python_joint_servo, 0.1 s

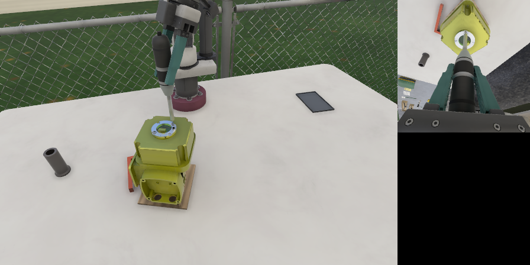R joints 2 12 87 -49 85 46, 413 -106 343, 17 -38 -91, 92 40 0, 36. Camera 866 -125 561, -74 15 -65, 22 97 -4
arm.servo_j([0.028, 0.210, 1.518, -0.850, 1.479, 0.798])
arm.gripper.move(0.036)

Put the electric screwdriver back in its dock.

arm.servo_j([0.030, 0.206, 1.487, -0.861, 1.517, 0.768])
arm.gripper.move(0.000)
